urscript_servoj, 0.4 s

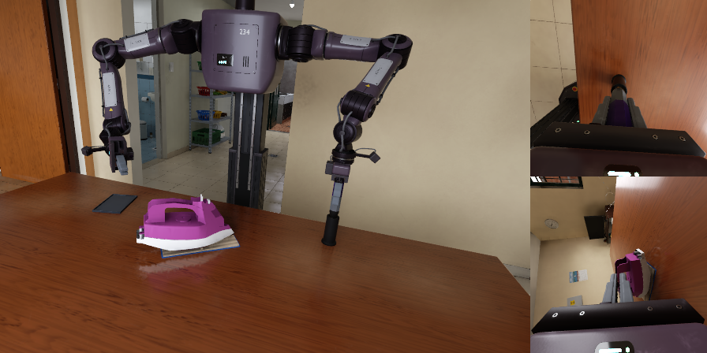R joints 52 68 -119 94 41 23 -26, 456 -223 179, 64 73 -26, -17 -20 -97, 4. L joints 98 88 -134 110 -56 -12 18, 316 423 153, 0 0 -100, 100 -1 0, 29. Torso joints 865. Base. Camera 1190 405 493, -92 -22 -32, -26 96 8
servoj([0.8993, 1.1878, -2.0815, 1.6331, 0.7088, 0.3963, -0.4516]) # right
rq_move(246) # right
servoj([1.7139, 1.5359, -2.3350, 1.9284, -0.9741, -0.2057, 0.3156]) # left
rq_move(188) # left
set_torso([0.865])
set_base([0.000, 0.000, 0.0000])

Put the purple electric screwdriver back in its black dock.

servoj([0.9072, 1.1966, -2.0825, 1.6449, 0.7009, 0.3953, -0.4544]) # right
rq_move(239) # right
servoj([1.7068, 1.5149, -2.3534, 1.9143, -0.9460, -0.2015, 0.3189]) # left
rq_move(128) # left
set_torso([0.862])
set_base([0.000, 0.000, 0.0001])
